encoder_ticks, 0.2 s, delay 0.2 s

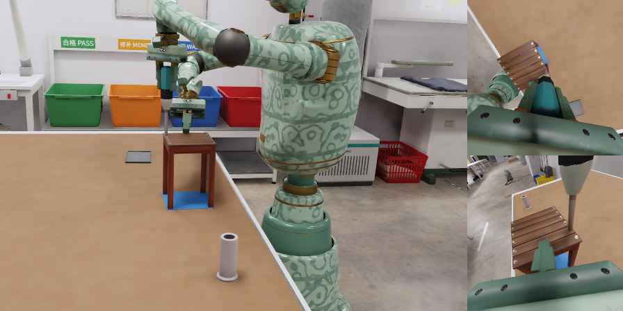R joints 83 29 -97 112 -126 25 7, 426 90 214, 15 86 -49, 99 -17 0, 0. L joints 106 28 -80 93 -128 130 72, 491 120 352, 0 -1 -100, 80 -60 0, 34. Torso joints 323. Base. Camera 620 1620 588, -21 -94 -28, -98 21 5
2993,2380,939,3324,619,2333,2129,0,3251,2372,1139,3104,587,3524,2870,34,323,0,0,2048

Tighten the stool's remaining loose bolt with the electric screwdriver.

2994,2379,936,3322,623,2334,2127,0,3259,2370,1139,3099,590,3529,2864,0,323,0,0,2048
